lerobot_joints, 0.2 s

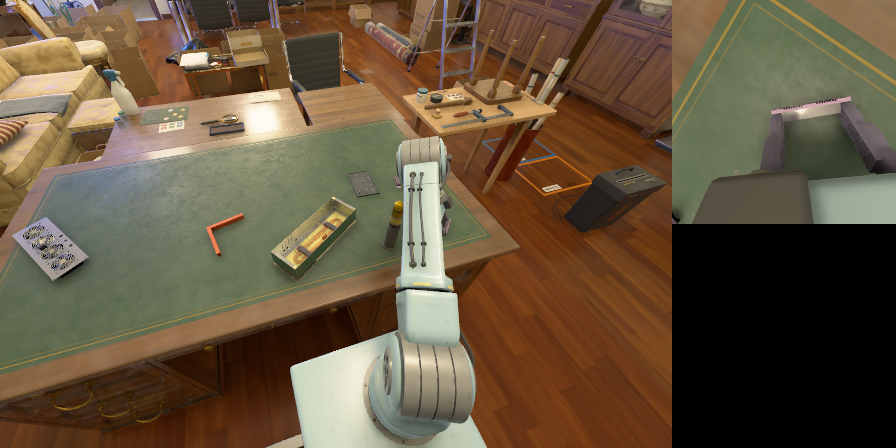R joints 23 70 -18 72 -38 58 104, 513 -414 776, -40 -41 -82, -72 69 1, 51. Torso joints 535. Base. Camera 14 161 1519, 62 -20 -76, -30 -95 0
{"j1.pos": 22.8, "j2.pos": 69.9, "j3.pos": -18.1, "j4.pos": 72.2, "j5.pos": -37.8, "j6.pos": 57.9, "j7.pos": 103.9, "grip.pos": 71, "t1.pos": 535.1, "forward.pos": 0.0, "left.pos": 0.0, "turn_left.pos": 0.0}

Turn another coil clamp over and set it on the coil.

{"j1.pos": 22.8, "j2.pos": 69.9, "j3.pos": -18.1, "j4.pos": 72.2, "j5.pos": -37.8, "j6.pos": 57.9, "j7.pos": 103.9, "grip.pos": 58, "t1.pos": 535.1, "forward.pos": 0.0, "left.pos": -0.1, "turn_left.pos": 0.0}
